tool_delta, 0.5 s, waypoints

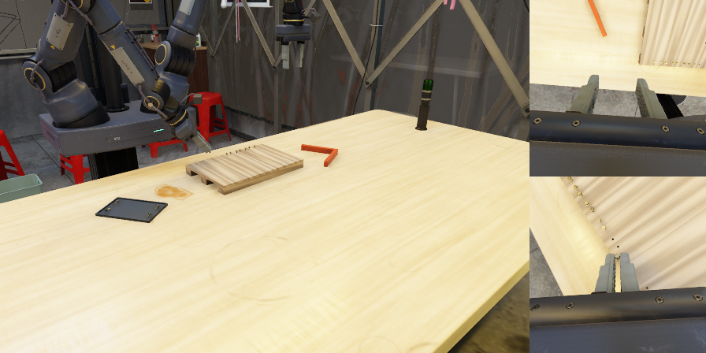R -184 407 1174, 55 79 26, 18 19 -97, 6. L 90 176 1332, 0 100 0, -77 0 -63, 48. Base. Camera 477, 0 40 92, 100 0 0

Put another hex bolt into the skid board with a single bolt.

R518490534495505472494 L500500500 B500500500
